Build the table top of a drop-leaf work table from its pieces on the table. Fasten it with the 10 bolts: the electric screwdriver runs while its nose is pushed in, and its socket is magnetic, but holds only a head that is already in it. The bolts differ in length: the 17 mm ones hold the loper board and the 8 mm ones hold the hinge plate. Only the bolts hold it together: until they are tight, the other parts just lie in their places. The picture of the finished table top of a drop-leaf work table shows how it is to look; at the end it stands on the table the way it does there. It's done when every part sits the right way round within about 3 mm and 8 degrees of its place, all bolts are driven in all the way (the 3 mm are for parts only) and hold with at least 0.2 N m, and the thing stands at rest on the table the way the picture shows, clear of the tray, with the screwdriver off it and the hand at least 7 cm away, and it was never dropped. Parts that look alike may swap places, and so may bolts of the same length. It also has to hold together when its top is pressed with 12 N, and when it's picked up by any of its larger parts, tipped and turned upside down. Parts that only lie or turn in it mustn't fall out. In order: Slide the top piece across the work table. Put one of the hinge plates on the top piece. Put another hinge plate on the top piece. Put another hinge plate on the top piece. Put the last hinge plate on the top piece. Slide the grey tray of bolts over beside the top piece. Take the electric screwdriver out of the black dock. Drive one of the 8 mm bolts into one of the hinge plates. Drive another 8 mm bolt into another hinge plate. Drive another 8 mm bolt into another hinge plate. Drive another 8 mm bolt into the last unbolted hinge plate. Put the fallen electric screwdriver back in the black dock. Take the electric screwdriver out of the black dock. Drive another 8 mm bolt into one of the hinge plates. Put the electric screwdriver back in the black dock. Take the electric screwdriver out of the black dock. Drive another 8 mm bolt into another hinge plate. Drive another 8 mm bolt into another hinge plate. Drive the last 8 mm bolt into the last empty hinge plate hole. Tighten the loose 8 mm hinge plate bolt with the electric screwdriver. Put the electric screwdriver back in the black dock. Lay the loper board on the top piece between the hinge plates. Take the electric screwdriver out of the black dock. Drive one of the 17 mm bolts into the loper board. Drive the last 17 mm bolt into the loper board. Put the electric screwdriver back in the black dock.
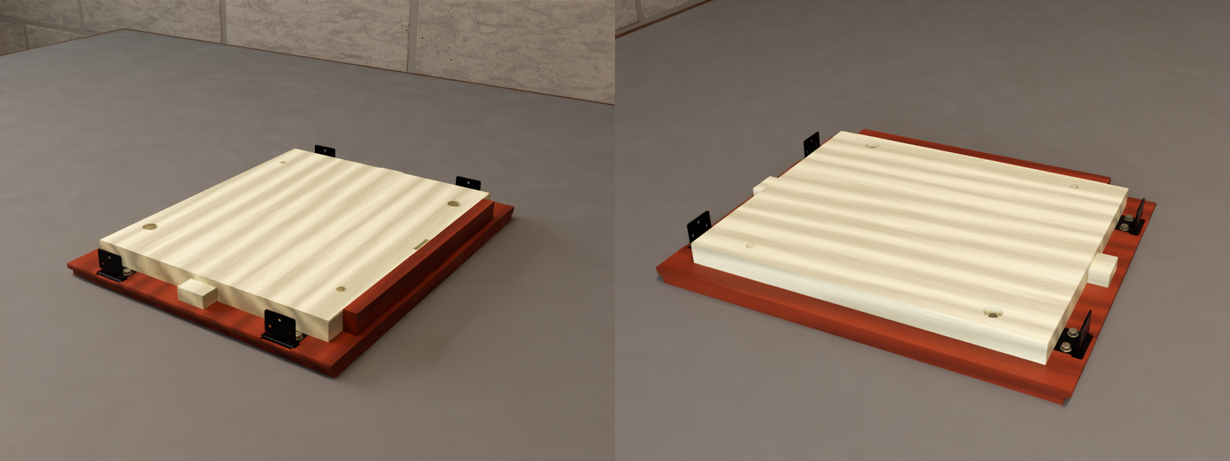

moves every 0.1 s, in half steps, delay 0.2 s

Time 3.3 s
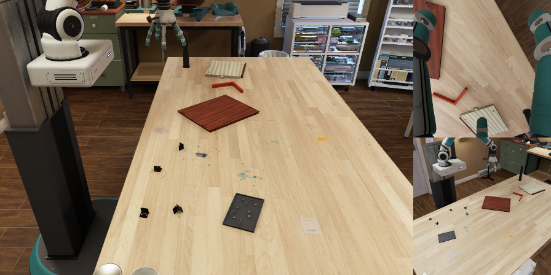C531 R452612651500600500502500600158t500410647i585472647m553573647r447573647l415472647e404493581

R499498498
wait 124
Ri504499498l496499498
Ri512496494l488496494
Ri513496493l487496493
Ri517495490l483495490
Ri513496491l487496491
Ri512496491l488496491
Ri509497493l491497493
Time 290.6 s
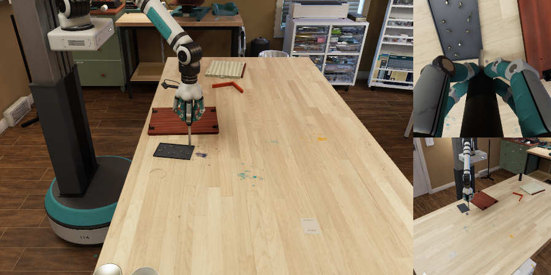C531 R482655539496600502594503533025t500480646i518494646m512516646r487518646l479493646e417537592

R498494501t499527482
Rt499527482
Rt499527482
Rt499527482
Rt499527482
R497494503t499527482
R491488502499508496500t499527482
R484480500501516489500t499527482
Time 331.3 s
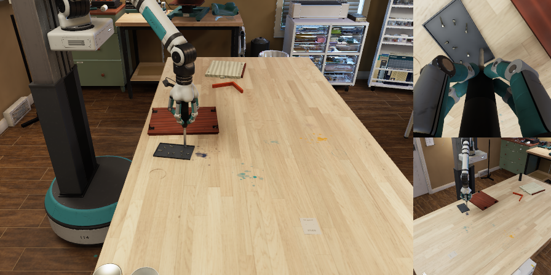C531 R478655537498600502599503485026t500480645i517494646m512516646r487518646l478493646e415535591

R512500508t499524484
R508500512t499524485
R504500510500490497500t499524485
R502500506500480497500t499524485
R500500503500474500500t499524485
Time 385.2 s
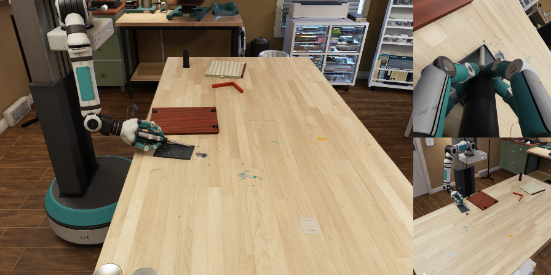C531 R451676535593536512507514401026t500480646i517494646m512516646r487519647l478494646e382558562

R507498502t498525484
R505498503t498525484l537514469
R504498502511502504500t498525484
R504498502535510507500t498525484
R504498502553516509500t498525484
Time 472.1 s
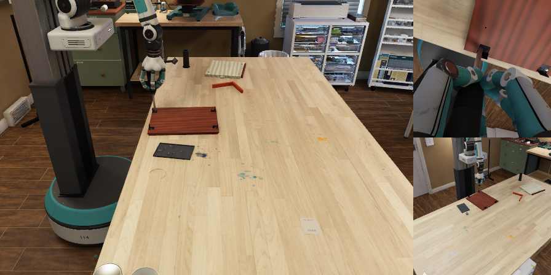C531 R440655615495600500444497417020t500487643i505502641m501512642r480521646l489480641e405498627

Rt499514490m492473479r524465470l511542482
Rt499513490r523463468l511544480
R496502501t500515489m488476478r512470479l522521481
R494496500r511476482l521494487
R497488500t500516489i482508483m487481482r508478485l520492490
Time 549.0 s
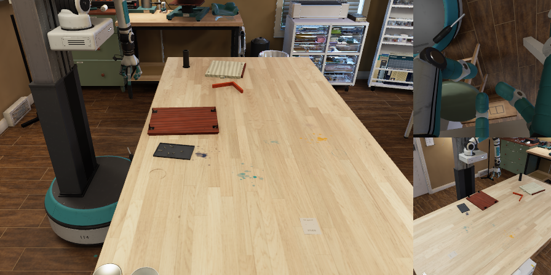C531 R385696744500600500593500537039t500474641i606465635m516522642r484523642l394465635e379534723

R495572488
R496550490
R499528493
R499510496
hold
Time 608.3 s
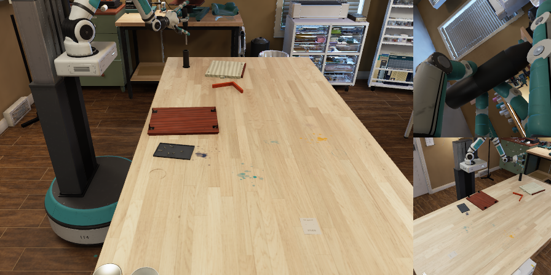C531 R468611783566500575425500566031t500476645i595469643m514518645r486519645l410471645e388528688

R496508495t501522487
R496510495t501522487
R496512495498500501500t501522487
R496512495t501522487
R495510494t501522487
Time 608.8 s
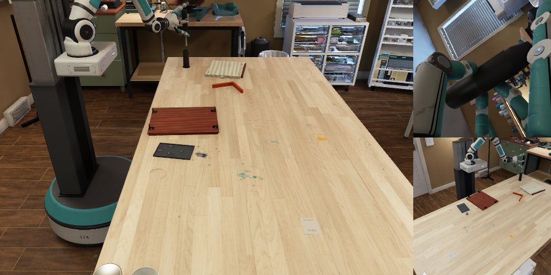C531 R467614782566501575425500566031t500476645i595469643m514518645r486519645l410471645e389529689

R496508495t501522487
R496504498t501522487
Rt501522487
Rt501522487
R497498497t501522487
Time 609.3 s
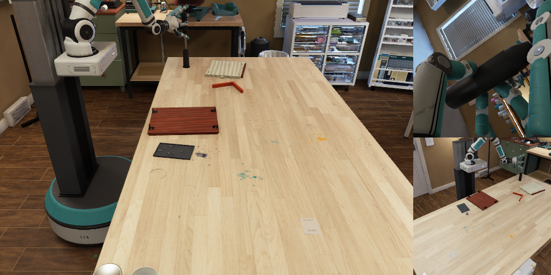C531 R467617782566501575425500566031t500476645i595469643m514518645r486519645l410471645e390531691

Rt501522487
Rt501522487r500486494
Rt501522487m496483492
R499498498t501522487
R499502498t501522487
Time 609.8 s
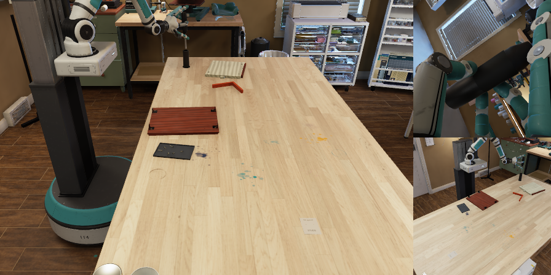C531 R467617782566502575425500566031t500476645i595469643m514518645r486519645l410471645e390531691

R497506497t501522487
R497508497t501522487
R499506498t501522487
R499506498t501522487
R497508497t501522487
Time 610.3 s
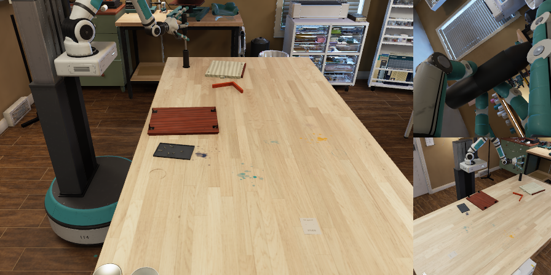C531 R467620782566502575425500566031t500476645i595469643m514518645r486519645l410471645e391532692

R497508497t501522487
R499508498t501522487
R499508498t501522487r500487495
R499508498t501522487
R497506497t501522487
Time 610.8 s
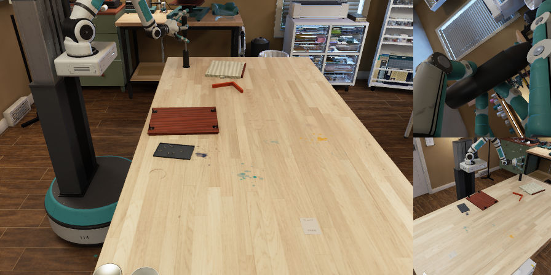C531 R467623782566502575425500566031t500476645i595469643m514518645r486519645l410471645e392534693

R497506497t501522487
R497508497t501522487
R499508498t501522487
R499508498t501522487
R497508497t501522487
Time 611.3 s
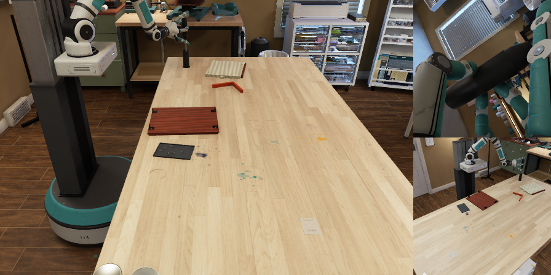C531 R467626782566502575425500566031t500476645i595469643m514518645r486519645l410471645e393536695

R497508497t501522487
R497506497t501522487
R499506498t501522487
R499508498t501522487
R496508498t501522487
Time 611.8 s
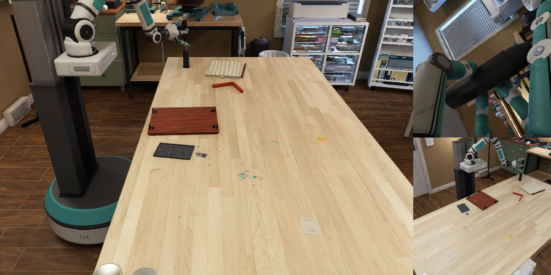C531 R467629782566502575425500566031t500476645i595469643m514518645r486519645l410471645e395538696

R496508498t501522487
R499508498t501522487
R499508498t501522487
R499508498t501522487
R497508497t501522487
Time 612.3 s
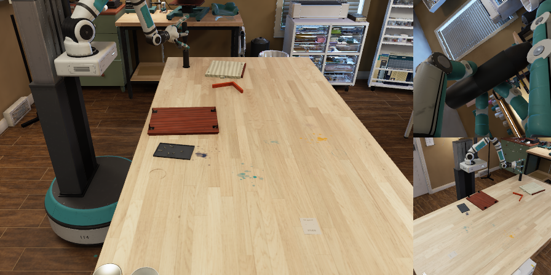C531 R467632782566502575425500566031t500476645i595469643m514518645r486519645l410471645e396540698

R497508497t501522487
R499508498t501522487
R499506498t501522487
R497508497t501522487
R497508497t501522487
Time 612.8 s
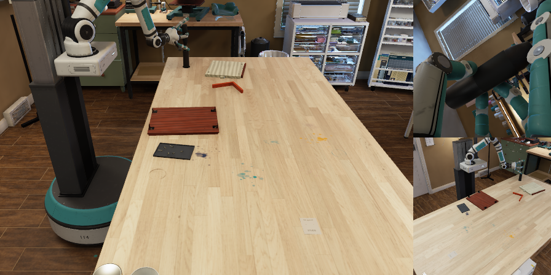C531 R467635782566501575425500566031t500476645i595469643m514518645r486519645l410471645e397542699

R499508498t501522487
R499506498t501522487
R497506497t501522487
R497508497t501522487
R499508498t501522487
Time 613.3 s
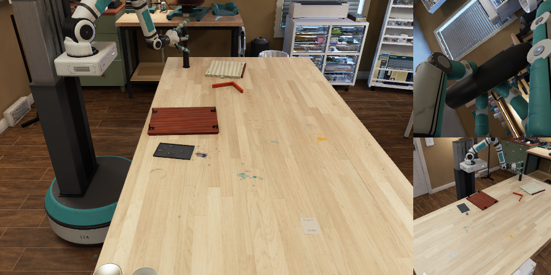C531 R467638782566502575425500566031t500476645i595469643m514518645r486519645l410471645e398545701

R499508498t501522487
R497506500t501522487
R496508498t501522487
R497508497t501522487
R497508497t501522487
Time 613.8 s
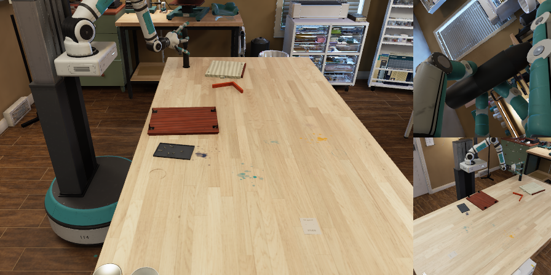C531 R467641782566502575425500566031t500476645i595469643m514518645r486519645l410471645e399547702

R499508498t501522487
R499508498t501522487
R499508498t501522487
R497508497t501522487
R497508497t501522487
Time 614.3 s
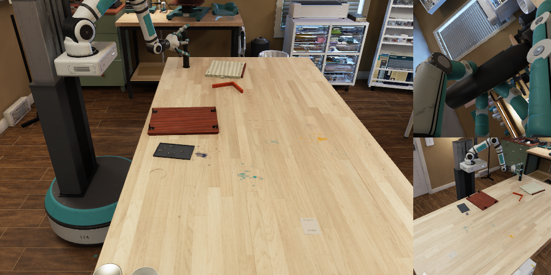C531 R467645782566501575425500566031t500476645i595469643m514518645r486519645l410471645e400549703

R499506498t501522487
R499508498t501522487
R497510497t501522487
R499496498500500500500t501522487
R496496498498500501500t501522488
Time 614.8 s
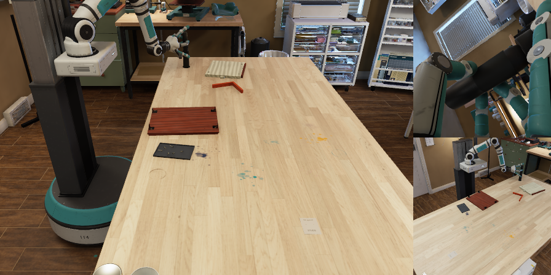C531 R467647782566501575425500566031t500476645i595469643m513518645r485519645l410471645e401552704

R496496498t501522487
Rt501522487
Rt501523487
Rt501523487
Rt501522487
Rt501522487
Rt501523487
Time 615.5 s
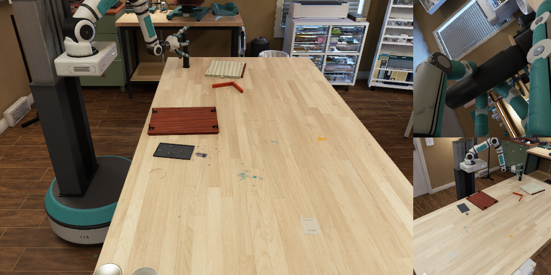C531 R467647782566502575425500566031t500476645i595469643m513518645r485519645l410471645e401551704

Rt501523487
Rt501522487
Rt501522487
Rt501523487
Rt501523486
Rt501523487r501488495
Rt501522487
Rt501523487
Rt501523486m497483492
Rt501523486
Rt501523486
Rt501523486
Rt501522486
Rt501522486
Rt501522487
Rt501522487
Rt501522487
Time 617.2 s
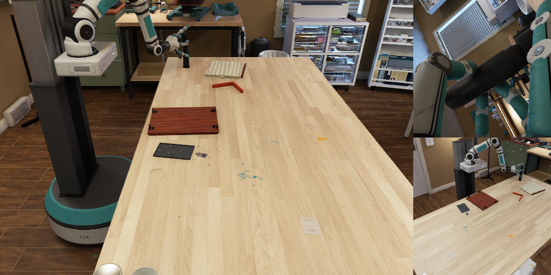C531 R467647782566502575425500566031t500476645i595469643m514518645r486519645l410471645e401551704

Rt501522487
Rt501522487
Rt501522487
Rt501522487
Rt501522487
Rt501522487
Rt501522487
Rt501522487
Rt501522487
Rt501521487m496482491
Rt501521487
Rt501522487
Rt501522487
Rt501522487
Rt501522487
Rt501522487
Rt501522487
Rt501522487
Rt501522487
Rt501522487
Rt501522487
Rt501522487
Rt501522487
Rt501522487
Rt501522487
Rt501522487
Rt501522487
Rt501522487
Rt501522487
Rt501522487
Rt501522487
Rt501521488m495484491r502489495
R497498497t501510495i502499499m498492496r500494498
Rt500499500i501500500m500499500r500499500
Rm501500500r499500500
Rm501500500r499501500
Rt500500499m501501500
Rt500499500i503499498m502502500r498502500l497499499
Rt500494500i506498496m505506500r496505500l493498497
Rt500489501i512496491m507509501r493509501l487496492
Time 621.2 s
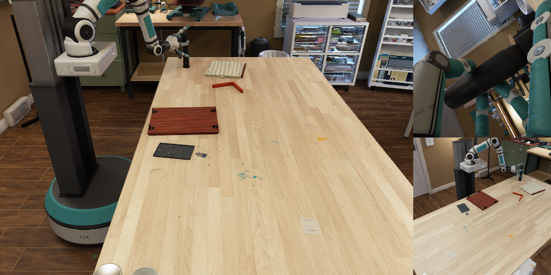C531 R467647782566502575425500566035t500473645i594469644m514520646r485521645l410471645e401551704

Rt500487501i509497493m508511501r492510501l485495490
Rt500488501i512496491m508511501r492511501l486496490
Rt500491500i509497493m506509500r494508500l490497492
Rt500495500r496505500
Rr498503500l497499497
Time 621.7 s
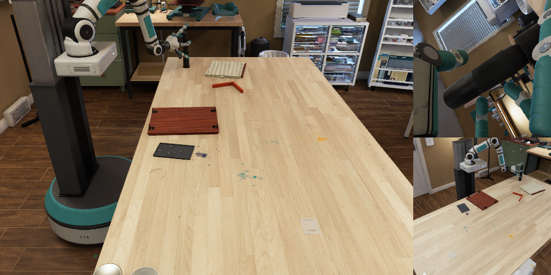C531 R467647782566502575425500566067t500458647i603466638m524533647r476533646l392465633e401551704

Ri504499496
Ri504499496
Rl497499497
R495496494i502500498
R491496489l497499497
R483494480
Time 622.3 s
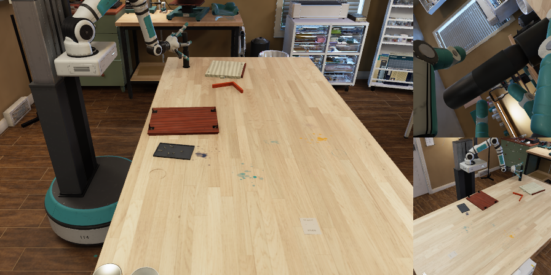C531 R467647782566502575425500566075t500455646i608465634m527537646r473537646l389464631e401551704

R476490473
R468488464
R463488458
R463488461
R467490465
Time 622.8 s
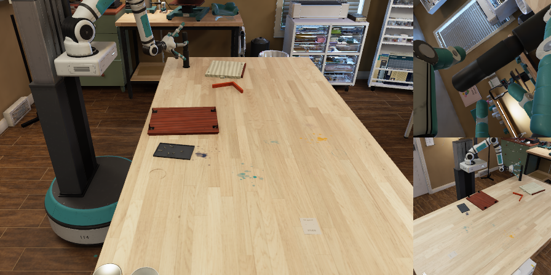C531 R461645775566502575425500566075t500455646i606466636m527537646r473537646l388464630e399548702

R475492474
R484494485
R492496491
hold
hold
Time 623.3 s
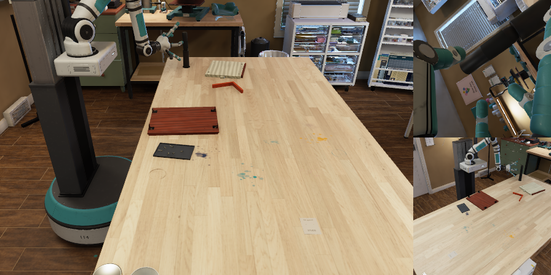C531 R455643768566502575425500566075t500455646i606466636m527537646r473537646l388464630e397544700

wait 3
R499494498
R499482498e498484501
R499468498e497470503
R497456497e498458504
R497448497e500450503
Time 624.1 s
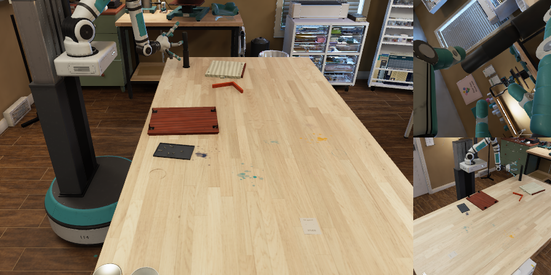C531 R454643768566502575425500566075t500455646i606466636m527537646r473537646l388464630e397542700

R499438498e501440504
R499434498e501436507
R499434498e504434510
R499438498e506436513
R497446497e510442518
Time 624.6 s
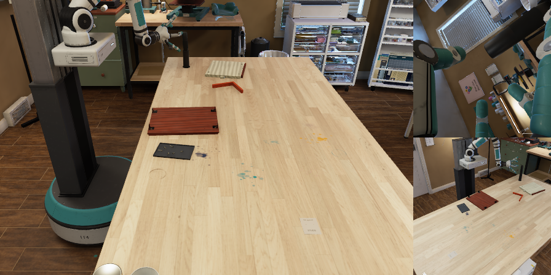C531 R454627768566501575425500566075t500455646i606466636m527537646r473537646l388464630e396528699

R497456497e513450521
R499470498e513464521
R499484498e511478519
hold
hold
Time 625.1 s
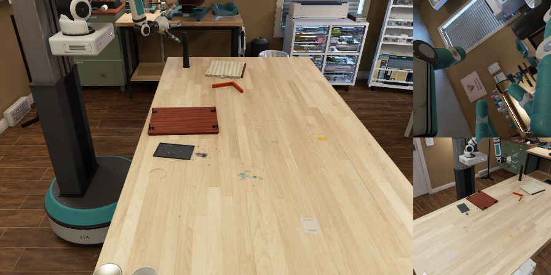C531 R454614768566501575425500566075t500455646i606466636m527537646r473537646l388464630e396515699

hold
hold
hold
hold
hold
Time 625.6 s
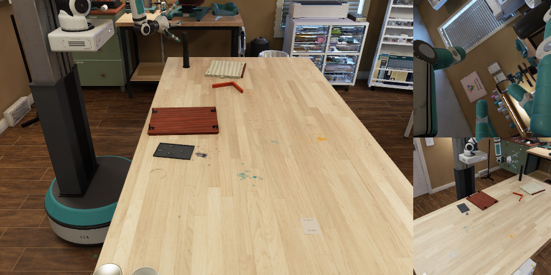C531 R454614768566502575425500566075t500455646i606466636m527537646r473537646l388464630e397514700

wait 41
R499498498
R500498500t500499500
R500498500497500503500
R503498500492500507500t500498500m501501500r499501500
R504498502489500509500
R506498500488498511500t500498500m501502500r499502500
R507498502484498512500m501501500
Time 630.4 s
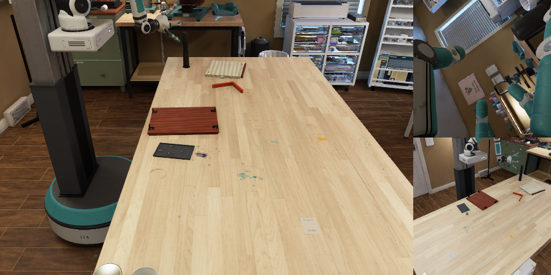C531 R455614768566506575425500566077t500453646i606466636m527538646r473537646l388464630e396513699

R508498503481498514500t500498500m502502500r499502500
R508498506480498517500
R509498508479498518500t500498500m501502500r498502500
R508498509477500520500m501502500
R508498509476500521500t500498500m501502500r498502500
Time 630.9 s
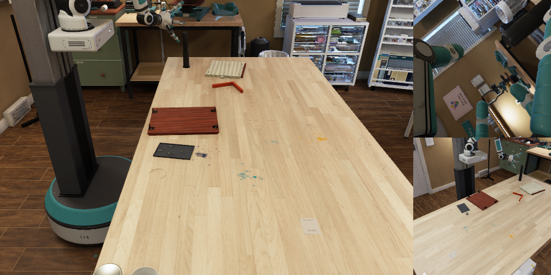C531 R457615770563524574424501565082t500451646i606466636m529539646r472539646l388464630e393506693

R508498512474500522500t500498500m502502500
R509500511473500524500t500498500r499502500
R509500513471500525500t500497500m502502500r499502500
R511498512470500523500
R511500512470500523500t500497500m502503500r498503500
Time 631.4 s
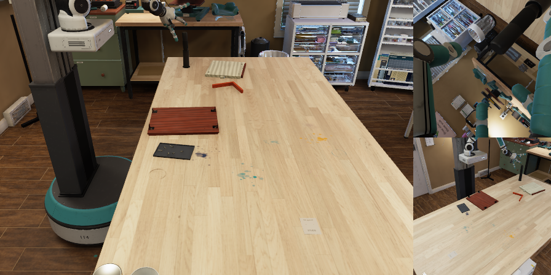C531 R460617773554555564424500564088t500448646i606466636m531542646r470542646l388464630e389499688

R509500513471498525500m501502500
R506500510476498521500t500497500m502503500r498503500
R508500506480500517500m501502500
R508500503482502516500t500499500m501501500
R509500508478500517500t500498500m501502500r499502500
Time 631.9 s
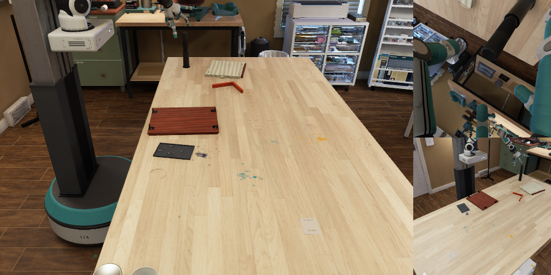C531 R463618776539579547423500564096t500444646i606466636m533545646r467545646l388464630e389500688

R511500512475500520500t500499500m501501500r499501500
R509500513474500522500t500497500m502502500r498502500
R509500511476500521500t500499500m501501500r499501500
R509500511477500520500t500497500m502502500r498503500
R508502509479500518500t500499500m500501500r500501500
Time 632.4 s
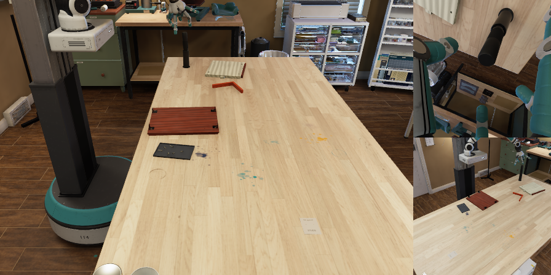C531 R465619779524593528423500564101t500442646i606466636m534547646r466547646l388464630e394506694

R506502510480500517500t500497500m501502500r498502500
R507502508482500516500t500499500m500501500r499501500
R505500506483500514500t500498500m502502500r498502500
R504500505486500512500t500499500m501501500r500501500
R503500503489500509500t500498500m501502500r499502500
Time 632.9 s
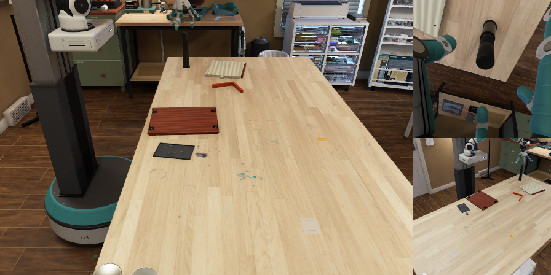C531 R468620782508599509423500564105t500439646i606466636m535549646r464549646l388464630e401520702

R503500503491500508500
R501498502494500505500m501501500
R498498501497500503500
hold
R497498497
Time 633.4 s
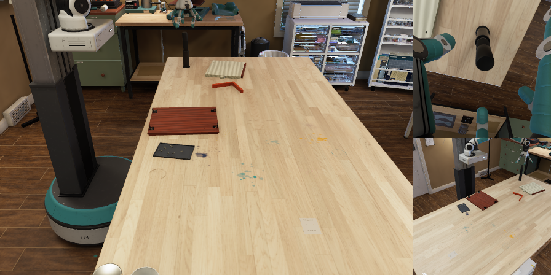C531 R469621783500600500423500564109t500437646i606466636m536550646r463551646l388464630e405531706

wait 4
Rt500497501i502499498m502503501r498503501l501500501
Rt500488502i494502504m507510502r493509502l510503508
Rt500481502i486504508m512517501r488516501l519506513
Rt500479500i484505509m513518500r487518500l523507514
Rt500487499i489503505m509513499r491513499l517505509
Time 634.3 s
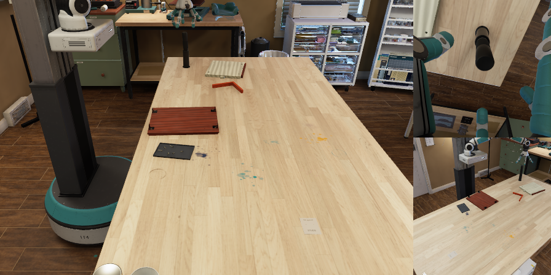C531 R469621783500600500423500564119t500432648i603467638m540554648r460555647l391465633e405531707

Rt500491498i496501501m504506499l509503504
Ri501500498m501501499
Rt500499499i503499496
Ri504499496
Rt500502500i502499497r501499500l501501500
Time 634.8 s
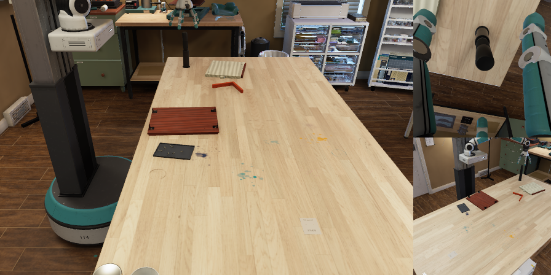C531 R469621783500600500423500564158t500409647i581473650m553573647r447573647l414472646e405531707

Rt500503501i498501499m497497501r503496501l505502501
Rt500509503i489504503m492489504r508489503l513504504
Rt500518504i475508505m484478505r515478505l525508505
Rt500529504i460513503m475465503r525465503l540513503
Rt500529501i458513498m474464498r526465498l542513498
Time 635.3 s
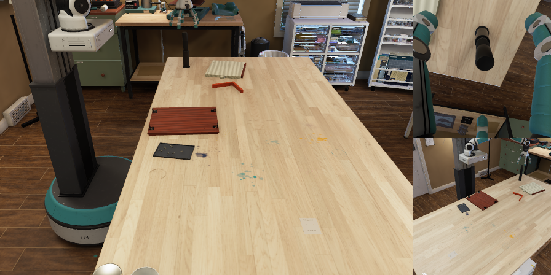C531 R469621783500600500423500564154t500414648i580474648m550569648r451568648l420474648e405531707

Rt500519498i474508496m484478496r516478496l526508496
Rt500484496i520493496m513517496r487517496l480493496
Rt500492496i522493497m514519497r486519497l478493497
Rt500492497i521493498m513518498r487518498l479493498
Rt500497498i512496498m507510498r493510498l488496498
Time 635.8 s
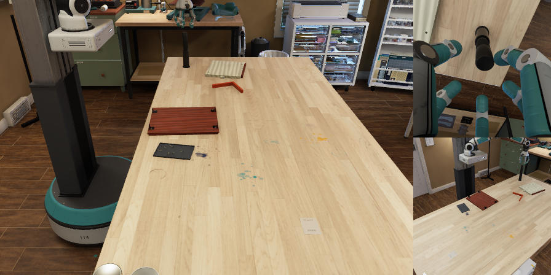C531 R469621783500600500423500564079t500443650i540487649m525534649r475534649l459487649e405531707

Rt500492499i511497499m507509499r493509499l489497499
Rt500490499i511497499m507510499r493509499l489497499
Rt500489500i511497500m507510500r493510500l489497500
Rt500491500i509497500l491497500
Rm503504500
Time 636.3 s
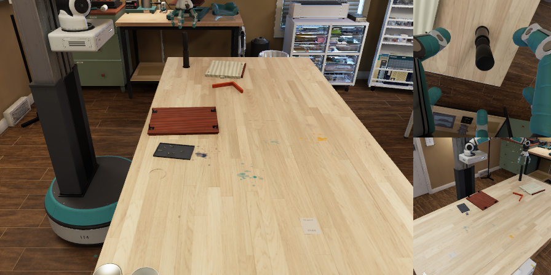C531 R469621783500600500423500564126t500428646i567478647m542557647r458557647l433478647e405531707

hold
hold
hold
hold
Rt500503500i499500500l501500500
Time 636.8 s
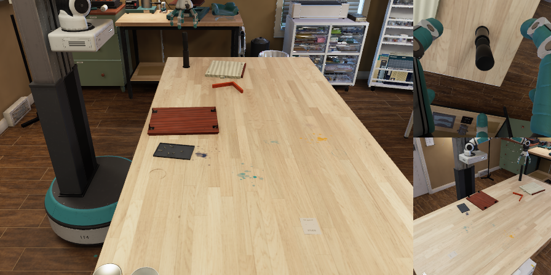C531 R469621783500600500423500564144t500420646i576475647m547564647r453564647l424475647e405531707

Rt500505500i496501500m498497500r502497500l504501500
Rt500508502i492503502m495493502r505493502l509503502
Rt500517502i477508502m485480502r514480502l523508502
Rt500527500i463512499m477469499r523469499l537512499
Ri469510497m481474497r519474497
Rt500485499i519494498m512516498r489516498l481494498
Rt500476499
Rm517523499
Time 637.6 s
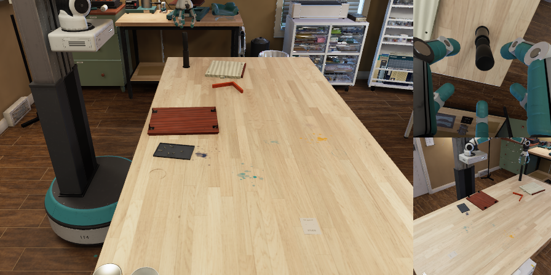C531 R469621783500600500423500564087t500445648i547485648m529540648r471540648l453485648e405531707

Rr493509498
hold
hold
hold
hold
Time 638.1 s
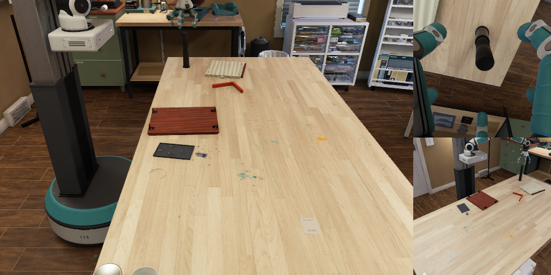C531 R469621783500600500423500564135t500424646i572477647m544561647r456561647l428477647e405531707

Rt500504500i499500500r500499500l501500500
Ri496501500m498497500r502497500l504501500
Rt500507501i493502501m496494501r504494501l507502501
Rt500515500i481506501m488483501r512484501l519506501
Rt500524499i469510499m480473499r520473499l531510499
Rt500495499i504499499m503504499r498504499l496499499
Rt500486500i515495499m509513499l485495499
hold
